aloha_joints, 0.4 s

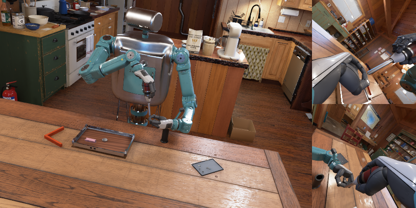R joints 73 6 -61 112 45 -85 40, 421 113 318, 8 16 -98, 65 74 17, 26, tips 15 25 124, 23 66 125, 6 66 124. L joints 7 21 -3 91 118 -63 1, 430 131 193, -23 -96 14, -97 23 -1, 0, tips 18 -40 106, 19 -52 108, 7 -45 63. Torso joints 319. Base. Camera 1722 295 911, -89 -9 -44, -16 98 12
[0.129, 0.362, -0.054, 1.586, 2.064, -1.100, 0.017, 0.00, 0.018, -0.040, 0.106, 0.019, -0.052, 0.108, 0.007, -0.045, 0.063, 1.281, 0.105, -1.061, 1.953, 0.791, -1.488, 0.699, 0.27, 0.015, 0.025, 0.124, 0.023, 0.066, 0.125, 0.006, 0.066, 0.124, 0.319, 0.000, 0.000, 0.000]

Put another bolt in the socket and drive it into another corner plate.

[0.257, 0.408, -0.125, 1.462, 2.087, -1.259, 0.059, 0.00, 0.019, -0.045, 0.102, 0.020, -0.047, 0.106, 0.007, -0.045, 0.063, 1.281, 0.106, -1.059, 1.956, 0.792, -1.487, 0.701, 0.11, 0.017, 0.058, 0.111, 0.021, 0.052, 0.120, 0.006, 0.053, 0.119, 0.319, 0.000, 0.000, 0.000]
